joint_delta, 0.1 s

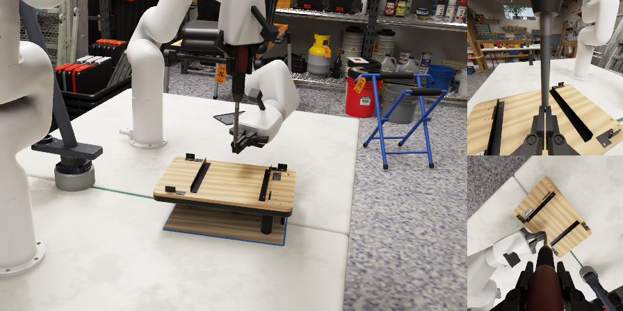R joints -3 9 54 88 -8 86 88, 420 27 361, 1 0 -100, -61 -79 -1, 34. L joints 145 -27 -135 130 67 69 -145, 427 47 163, -26 -95 -18, -96 27 0, 2. Camera 670 -1010 610, -22 89 -40, 96 26 5

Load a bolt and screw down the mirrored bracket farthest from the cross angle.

R506492488504506495589466 L500501500501500500501498
